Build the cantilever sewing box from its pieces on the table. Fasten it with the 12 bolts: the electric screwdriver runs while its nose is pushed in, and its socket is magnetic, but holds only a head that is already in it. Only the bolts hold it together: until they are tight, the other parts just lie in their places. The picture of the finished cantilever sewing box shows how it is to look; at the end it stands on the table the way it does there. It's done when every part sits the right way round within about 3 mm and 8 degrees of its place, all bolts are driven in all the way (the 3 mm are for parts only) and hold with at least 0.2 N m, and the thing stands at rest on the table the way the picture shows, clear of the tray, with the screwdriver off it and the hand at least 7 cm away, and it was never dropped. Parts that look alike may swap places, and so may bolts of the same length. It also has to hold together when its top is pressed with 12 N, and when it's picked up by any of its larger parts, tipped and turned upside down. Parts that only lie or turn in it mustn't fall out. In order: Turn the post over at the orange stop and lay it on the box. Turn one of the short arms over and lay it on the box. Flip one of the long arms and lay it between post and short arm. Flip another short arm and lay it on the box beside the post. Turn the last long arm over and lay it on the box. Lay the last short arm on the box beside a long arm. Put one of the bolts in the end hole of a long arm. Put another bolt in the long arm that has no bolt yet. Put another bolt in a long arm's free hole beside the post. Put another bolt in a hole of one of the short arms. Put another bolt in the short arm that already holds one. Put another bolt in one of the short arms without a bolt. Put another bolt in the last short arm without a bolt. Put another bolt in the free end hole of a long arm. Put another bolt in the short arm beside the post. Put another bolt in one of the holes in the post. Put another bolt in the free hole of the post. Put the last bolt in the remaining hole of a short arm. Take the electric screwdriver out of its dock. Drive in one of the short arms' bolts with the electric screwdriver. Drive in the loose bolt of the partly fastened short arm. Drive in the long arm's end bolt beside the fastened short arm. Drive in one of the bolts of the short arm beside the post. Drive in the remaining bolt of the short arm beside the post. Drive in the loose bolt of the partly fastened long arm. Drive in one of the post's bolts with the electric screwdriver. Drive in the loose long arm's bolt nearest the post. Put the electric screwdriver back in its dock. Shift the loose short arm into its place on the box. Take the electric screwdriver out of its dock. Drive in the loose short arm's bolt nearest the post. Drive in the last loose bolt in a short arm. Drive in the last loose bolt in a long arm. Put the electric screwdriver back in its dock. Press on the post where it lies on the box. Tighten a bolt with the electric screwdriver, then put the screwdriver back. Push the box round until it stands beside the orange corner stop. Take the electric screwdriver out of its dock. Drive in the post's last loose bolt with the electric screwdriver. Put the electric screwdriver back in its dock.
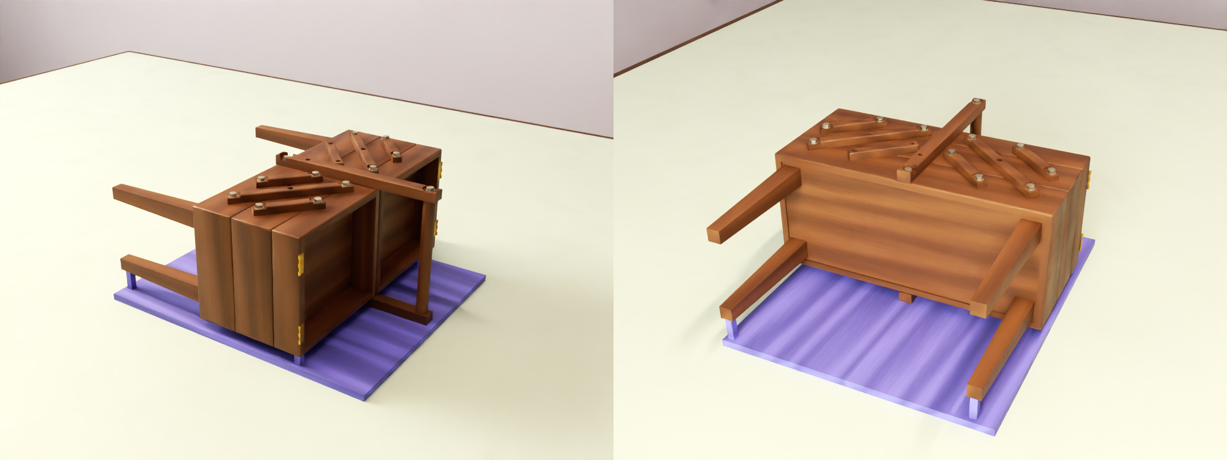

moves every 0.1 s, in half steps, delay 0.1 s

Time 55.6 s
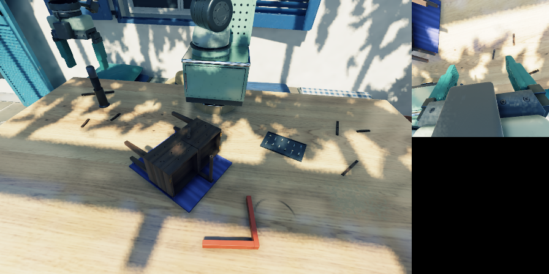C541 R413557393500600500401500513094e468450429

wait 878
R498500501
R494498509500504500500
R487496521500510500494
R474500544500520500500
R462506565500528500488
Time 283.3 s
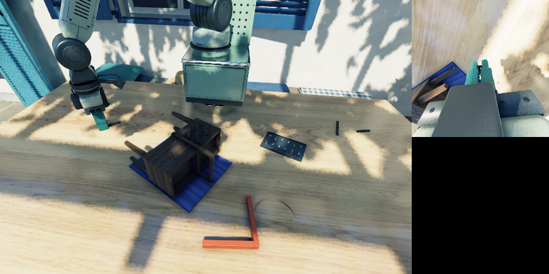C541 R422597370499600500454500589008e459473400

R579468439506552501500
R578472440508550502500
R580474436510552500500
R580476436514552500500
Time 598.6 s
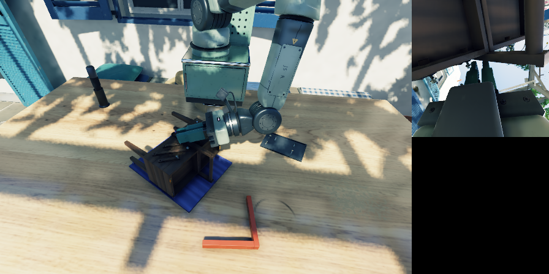C541 R483587350403525494505497400010e548496381

R527480515498522487500
R543480521497534481503
R558484528495546475500
R564492534492550474500
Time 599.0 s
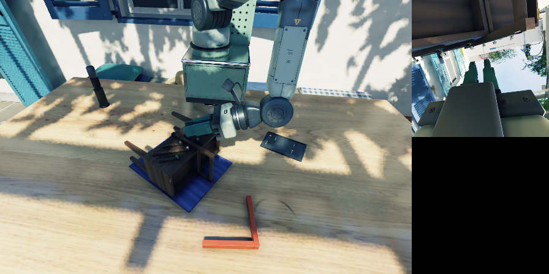C541 R490583354407535510487495401014e544489382

R568502536488554472500
R568510536487554473503
R568514536485552474500
R567518535482552476500
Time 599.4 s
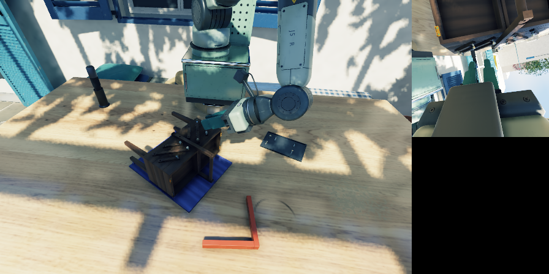C541 R503583361425554538451494413016e538484382

R567522535478554479500
R571526537477554480500
R569528538476552482500
R571528537473554485504
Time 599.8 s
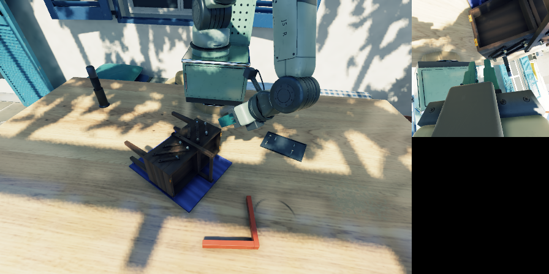C541 R517588369451571551422492437016e533480383

R568530536472554487500
R570532535471552489505
R569536538470552491500
R571536537468552495500
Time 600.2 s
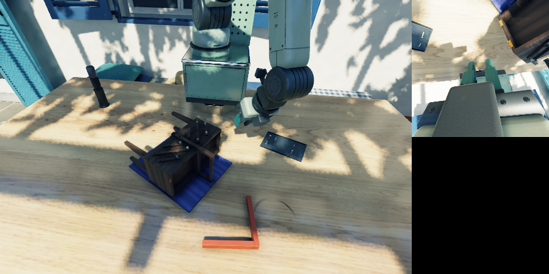C541 R531594376477584549404490472021e532475386

R568538536468552500500
R568538536469552501503
R569542538471552503500
R568544536471550507500
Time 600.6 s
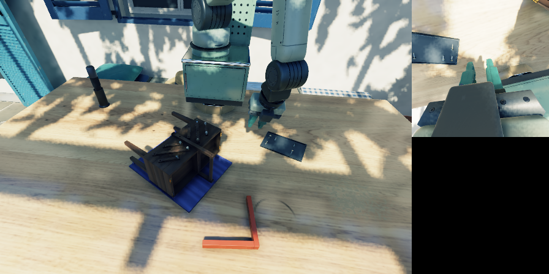C541 R546602384493594535401488511024e536472391

R568546536472550512500
R570548535473550513500
R560548532477544513500
R551548529482536512505
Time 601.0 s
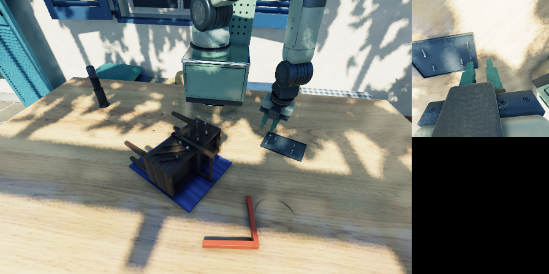C541 R560612391494598518413486548024e552474398

R534538518487524509500
R521526510492514506500
R508512502
R503504501500502500497
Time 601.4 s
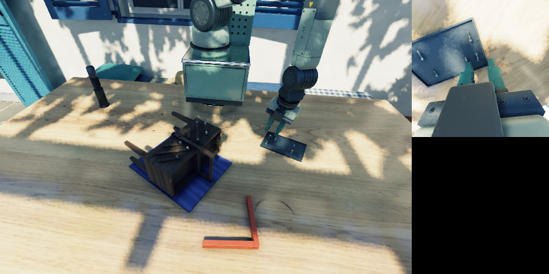C541 R566619395491599511423486562029e565481405

hold
hold
hold
hold
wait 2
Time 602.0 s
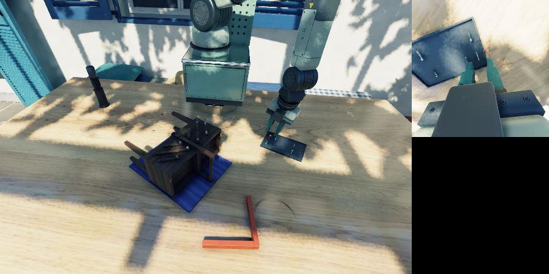C541 R566619395491599512423486562026e565482404

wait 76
R500500500500500500495
R499504498500498500500
R499506498499496498487
R499510498499494498500
R498512501500492500500
R500512500
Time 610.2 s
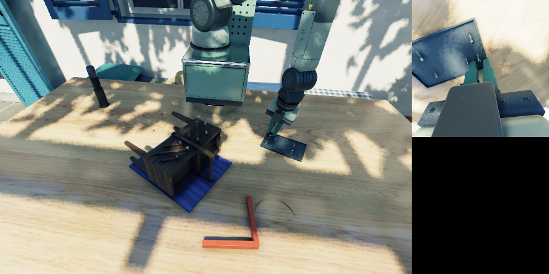C541 R566621395491599511421486560013e565482403

R500510500500496500500
R500508500
R500506500
hold
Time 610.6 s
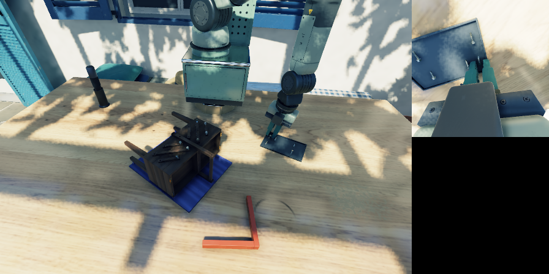C541 R566623395491599511419486557013e566484403

hold
R500502500500500500487
hold
hold
hold
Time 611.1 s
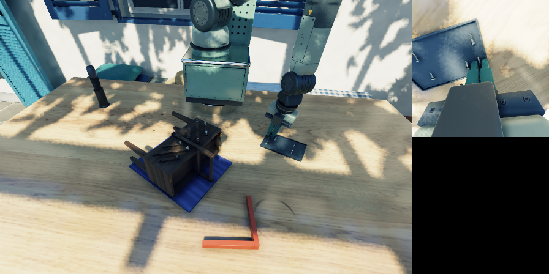C541 R566623395491599511419486557006e566485402

R500502500
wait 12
R500500500
R500496500
R500492500
R499488498
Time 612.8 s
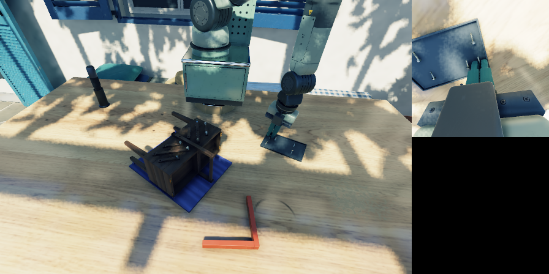C541 R566623395491599511419486557006e566484403

R497480499500502500500
R493468497502504499500
R482448491504508495500
R469434482509512492500
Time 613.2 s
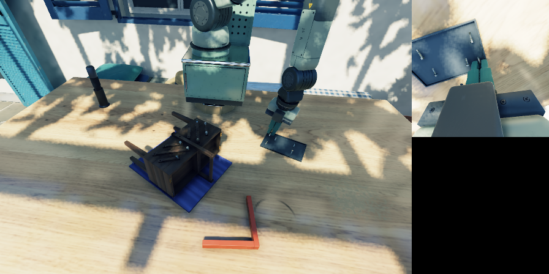C541 R565619394491599511420486558006e564481404

R452426472513520487500
R442430464516524484500
R430436460518528480500
R427444460519530478500
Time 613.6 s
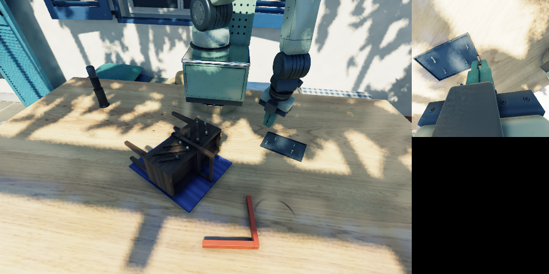C541 R556604389502598519427488567006e546469399

R422450456518532476500
R421454454516532474500
R418458454515534473500
R417462452514534471500
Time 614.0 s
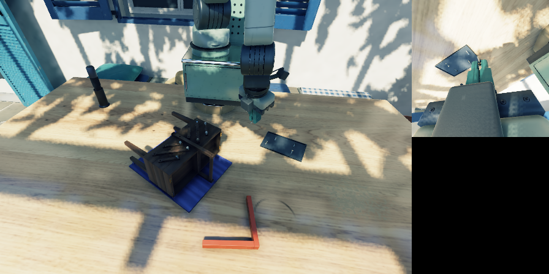C541 R541594380523593528441490580006e520463393

R418468454511534471500e406510486
R417472455511534471500
R413474453510534469500
R411476451506534467500
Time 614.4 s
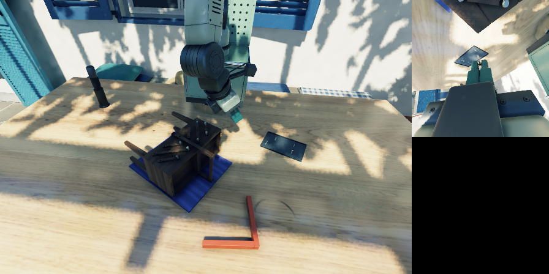C541 R524586371548583528460492591006e500464390

R410478452505536465500
R411484454504536466500
R409488451502534467500
R409492448499534467500
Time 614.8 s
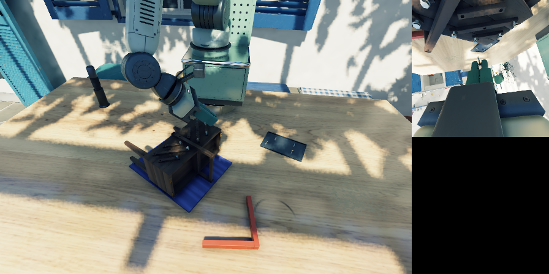C541 R505582361572567516483495598006e480472388

R411498447497536463500
R412504448495536465500
R410510450494536466500
R414516452490532468500
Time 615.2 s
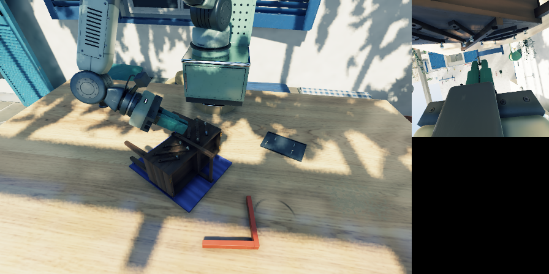C541 R486581350588547495506498600006e460485389

R426524458491528472500
R446526466494522480500
R467524479497514488500
R483518490497508495500
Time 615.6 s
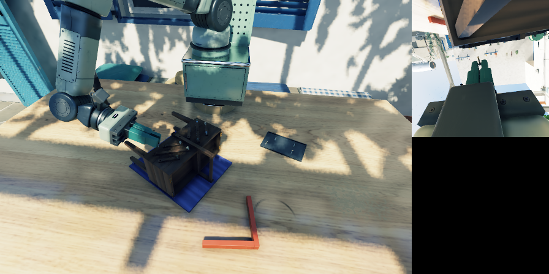C541 R471585341593529475526500597006e446501391

hold
R499502498
R500500500500500500500
hold
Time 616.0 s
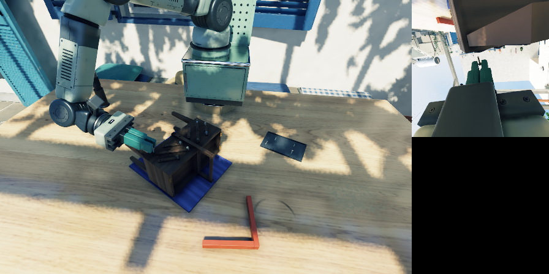C541 R468587340592526472529500596006e444505391

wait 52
R502502499
R502504499
R502508499501500497500
R500508500
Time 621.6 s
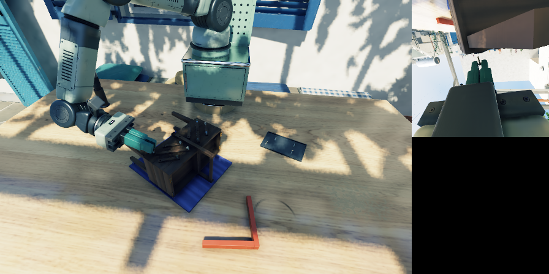C541 R469588340592526472529500596006e444505391

R500506500
R500504500
hold
R500502500
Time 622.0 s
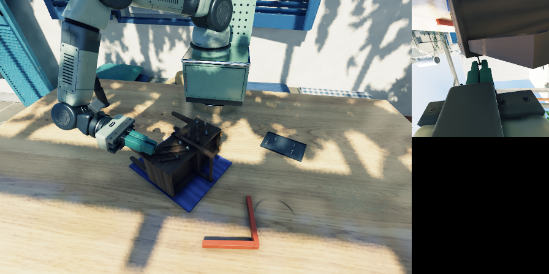C541 R469589340593525472529500596006e444507391

R500502500
R500504500
hold
R500506500
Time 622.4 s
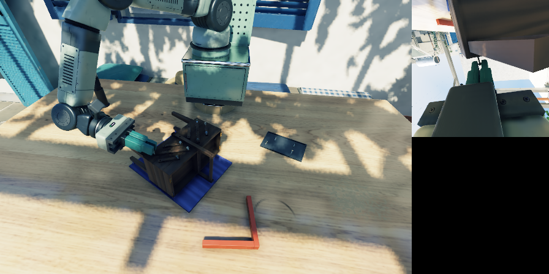C541 R469589340593524472529500596006e444507391

hold
hold
hold
hold
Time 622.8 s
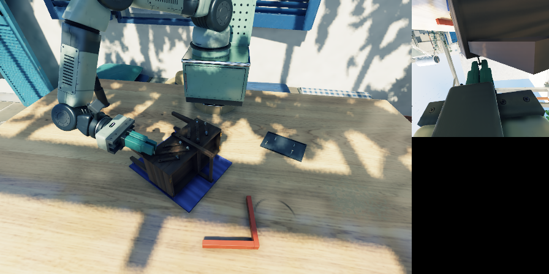C541 R469589340593524472529500596006e443507391

hold
hold
hold
hold
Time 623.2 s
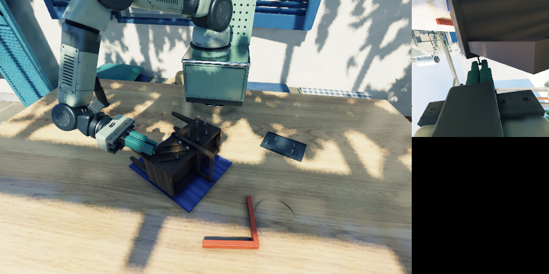C541 R469589340593524472529500596006e443507391

hold
hold
hold
R500504500
R500502500
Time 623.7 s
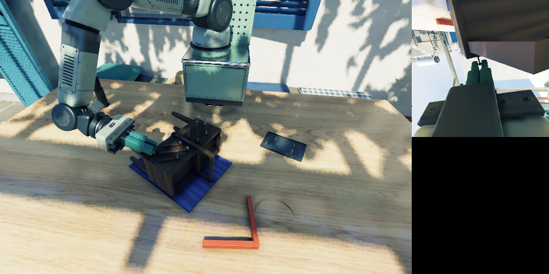C541 R469589340593524472529500596006e443507391

R500498500
hold
R499498503
hold
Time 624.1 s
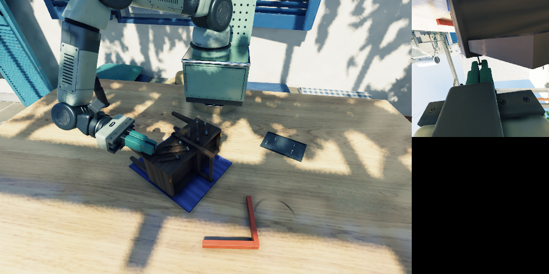C541 R469589340593525472529500596006e444507391

hold
R500502500
R500504500
R500504500
